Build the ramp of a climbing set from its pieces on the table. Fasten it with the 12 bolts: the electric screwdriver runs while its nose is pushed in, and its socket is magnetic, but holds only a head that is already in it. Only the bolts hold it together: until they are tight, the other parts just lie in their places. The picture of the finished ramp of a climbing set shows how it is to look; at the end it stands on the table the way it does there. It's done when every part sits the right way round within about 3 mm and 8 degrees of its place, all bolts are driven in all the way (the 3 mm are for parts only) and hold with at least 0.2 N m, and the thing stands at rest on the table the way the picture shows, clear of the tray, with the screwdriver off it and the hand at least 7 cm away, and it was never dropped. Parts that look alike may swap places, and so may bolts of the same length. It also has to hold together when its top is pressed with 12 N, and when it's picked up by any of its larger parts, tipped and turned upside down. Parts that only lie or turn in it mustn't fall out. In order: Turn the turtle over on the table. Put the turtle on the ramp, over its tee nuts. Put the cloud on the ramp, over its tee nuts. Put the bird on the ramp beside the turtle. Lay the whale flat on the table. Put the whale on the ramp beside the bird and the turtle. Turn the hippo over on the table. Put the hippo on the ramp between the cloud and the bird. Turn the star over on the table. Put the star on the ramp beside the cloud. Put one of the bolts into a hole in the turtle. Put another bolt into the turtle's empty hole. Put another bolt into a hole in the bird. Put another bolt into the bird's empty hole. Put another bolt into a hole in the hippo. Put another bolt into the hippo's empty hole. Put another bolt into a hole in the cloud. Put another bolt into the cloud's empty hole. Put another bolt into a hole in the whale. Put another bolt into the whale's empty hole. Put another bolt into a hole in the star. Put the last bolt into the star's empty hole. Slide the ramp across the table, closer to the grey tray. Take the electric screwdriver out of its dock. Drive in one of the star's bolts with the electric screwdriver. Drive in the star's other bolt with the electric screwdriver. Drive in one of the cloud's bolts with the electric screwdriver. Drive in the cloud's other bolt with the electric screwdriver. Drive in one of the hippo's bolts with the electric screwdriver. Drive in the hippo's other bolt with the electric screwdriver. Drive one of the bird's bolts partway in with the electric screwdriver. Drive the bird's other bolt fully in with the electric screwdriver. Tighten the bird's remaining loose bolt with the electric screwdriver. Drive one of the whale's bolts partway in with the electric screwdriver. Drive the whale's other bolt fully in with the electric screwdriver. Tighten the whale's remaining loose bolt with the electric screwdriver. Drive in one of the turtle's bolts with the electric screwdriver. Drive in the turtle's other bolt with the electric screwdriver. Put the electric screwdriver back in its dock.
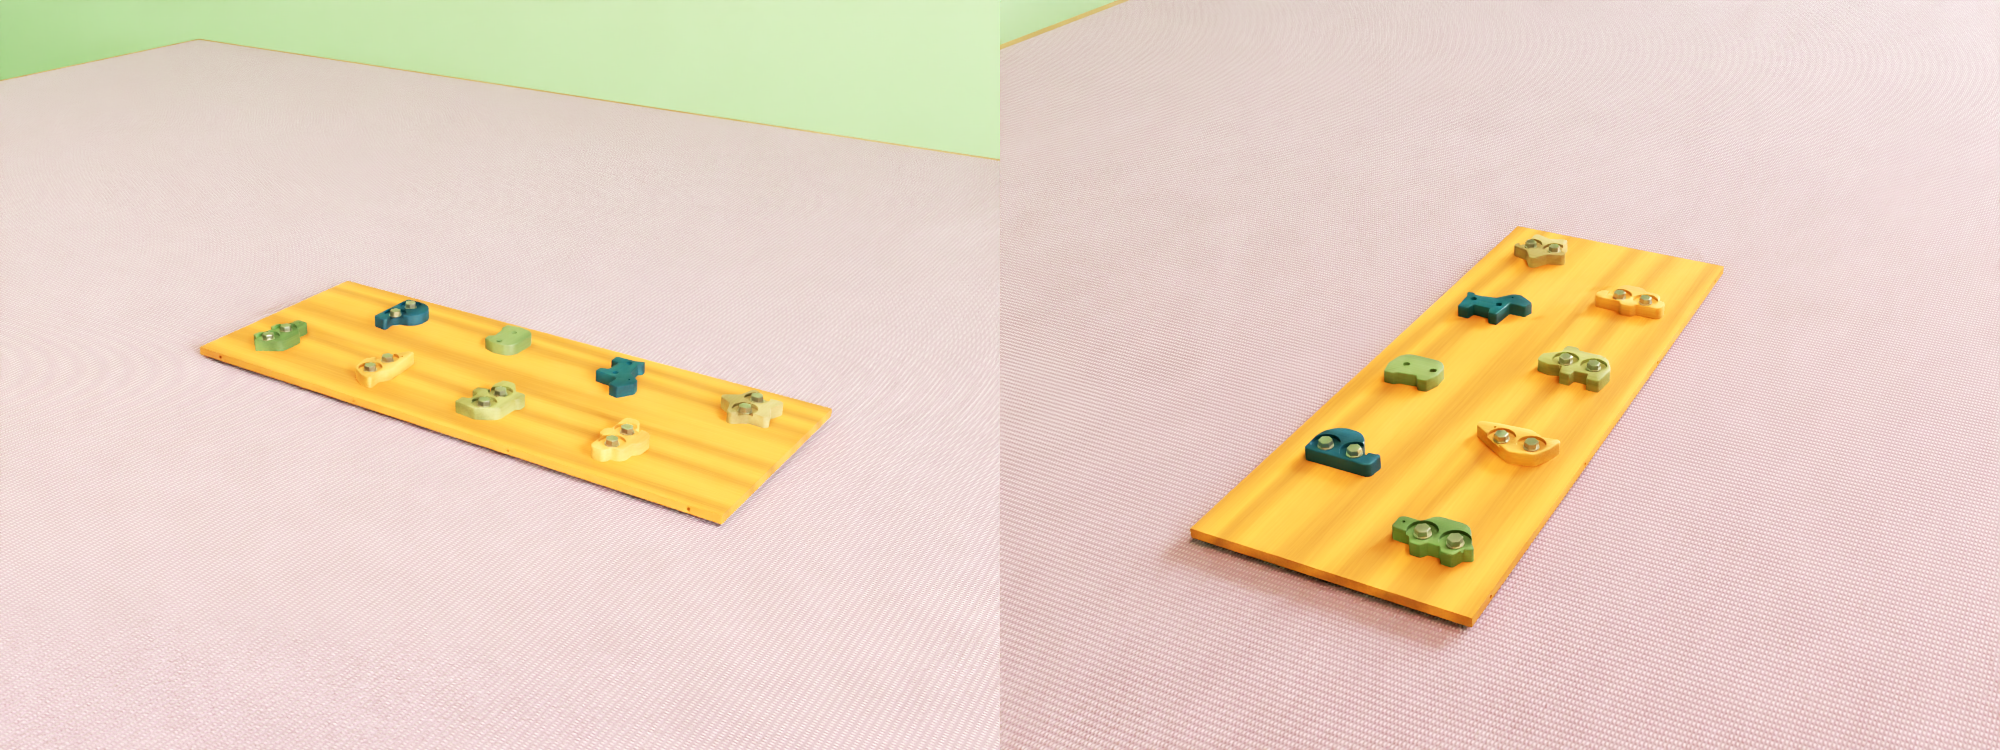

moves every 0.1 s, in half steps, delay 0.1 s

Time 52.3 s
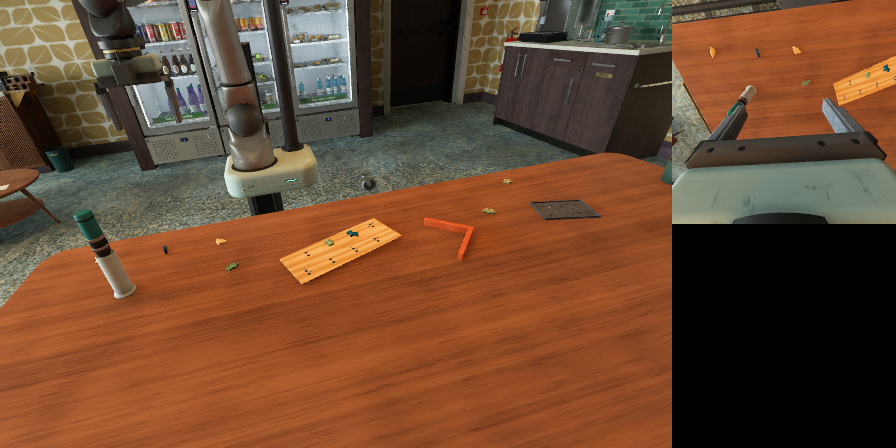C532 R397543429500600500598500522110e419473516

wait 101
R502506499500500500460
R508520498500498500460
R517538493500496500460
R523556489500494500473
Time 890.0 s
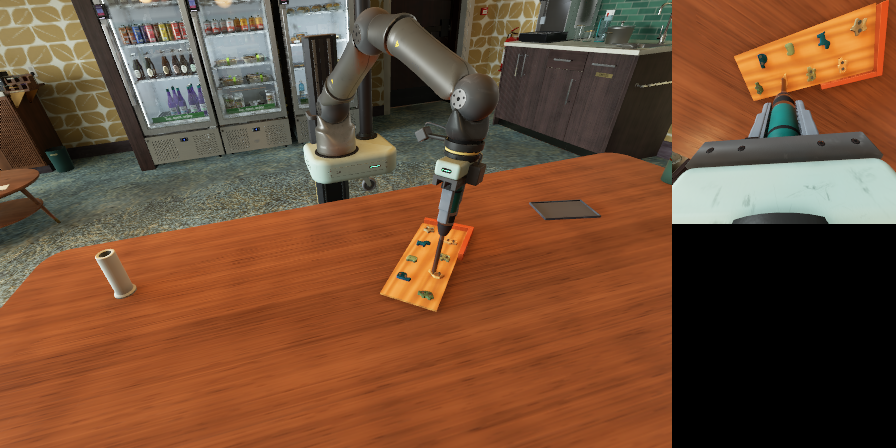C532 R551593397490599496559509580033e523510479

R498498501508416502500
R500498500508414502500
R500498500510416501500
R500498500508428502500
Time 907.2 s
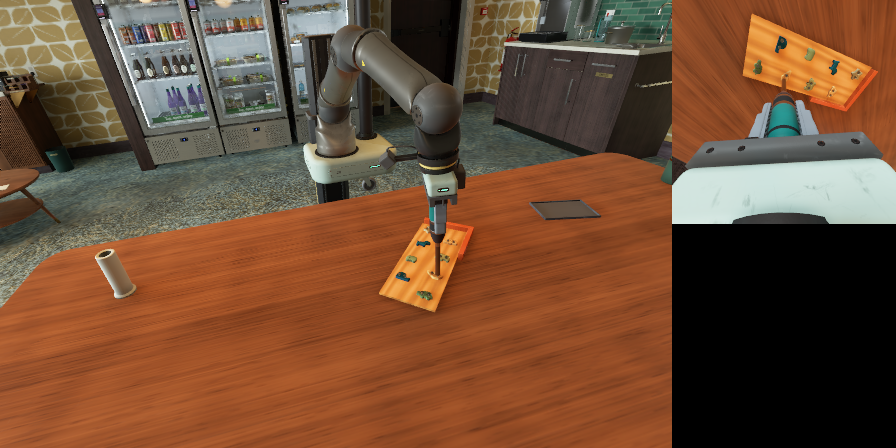C532 R545593390512599508509491599033e508518470

R504498502494448497500
R508498507494472501500
R513496511492492507500
R514496513492500509500
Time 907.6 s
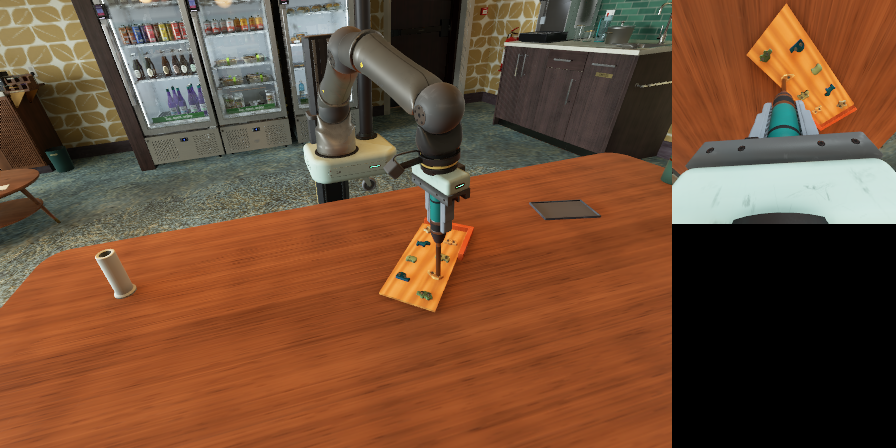C532 R546593391510599508462497593033e507518470

R513496511493500508500
R511498507495500507500
R510498506496500505500
R505502504
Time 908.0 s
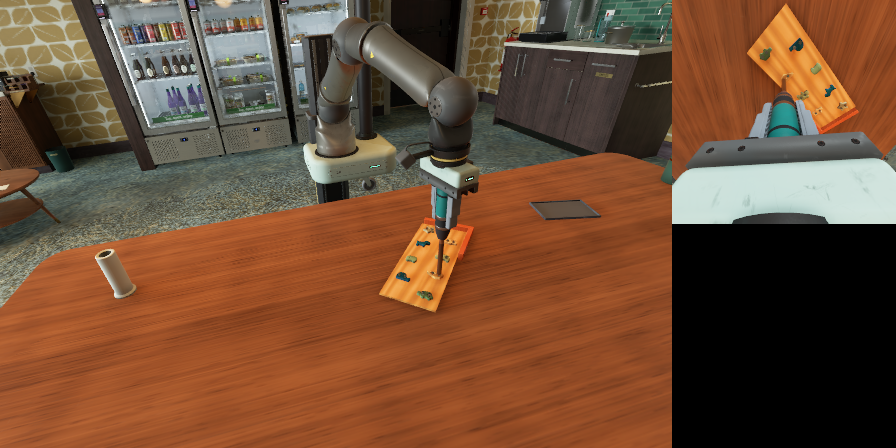C532 R548593393503600503462499592033e510514473

R501502502
hold
hold
hold
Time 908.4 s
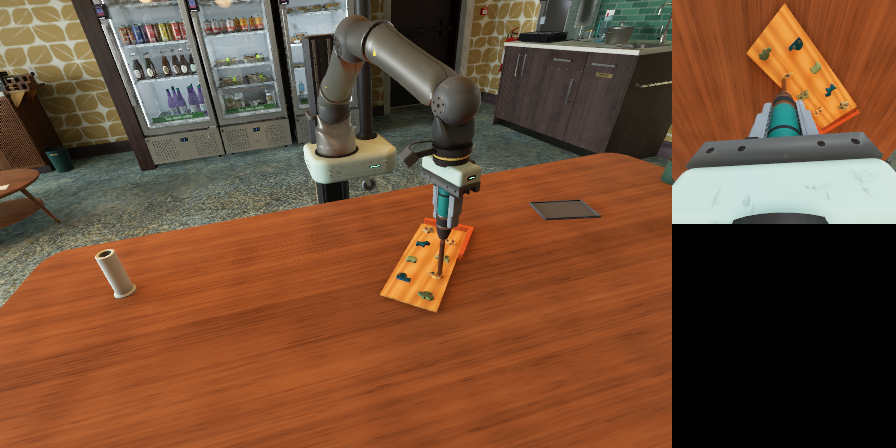C532 R549593394503600502462500592033e511513473

hold
hold
hold
hold
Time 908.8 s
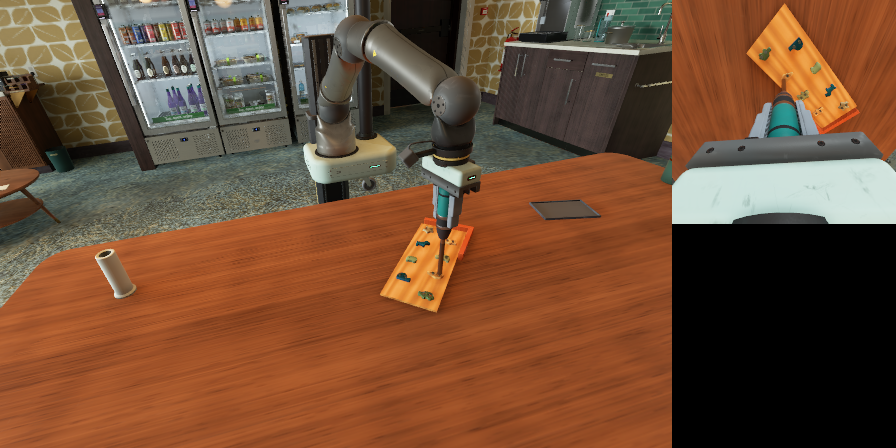C532 R549593394503600501462500592033e511513473

hold
hold
hold
hold
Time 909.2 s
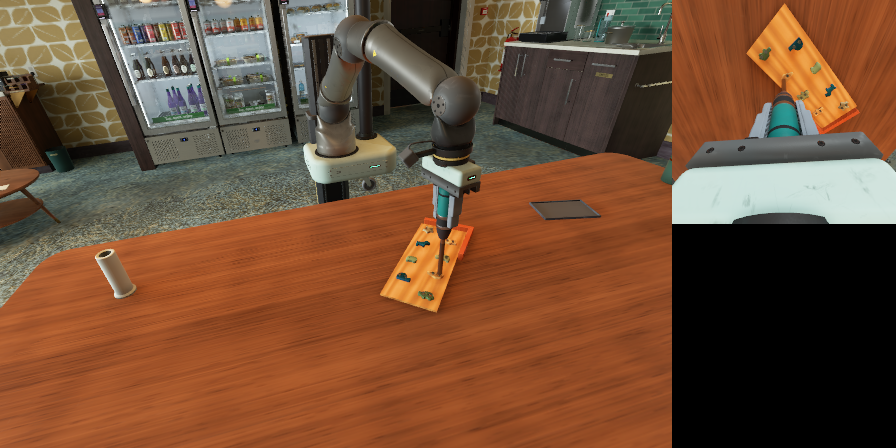C532 R549593394503600501462500592033e511513473

hold
hold
hold
hold
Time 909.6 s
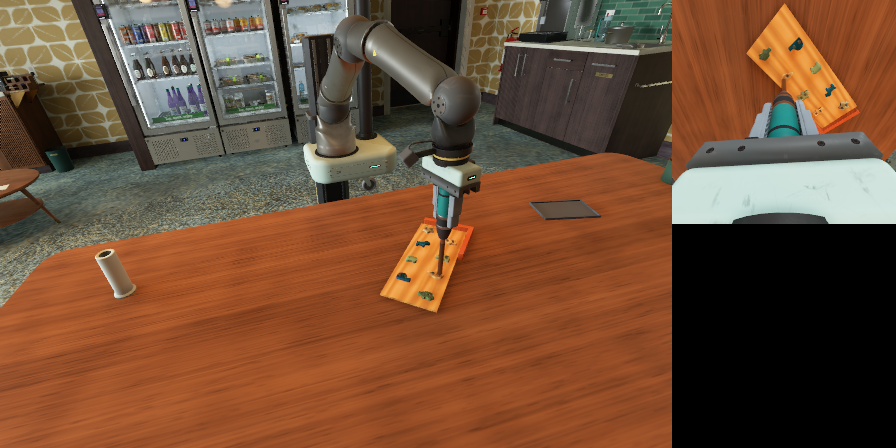C532 R549593394503600501462500592033e511513473

hold
hold
hold
hold
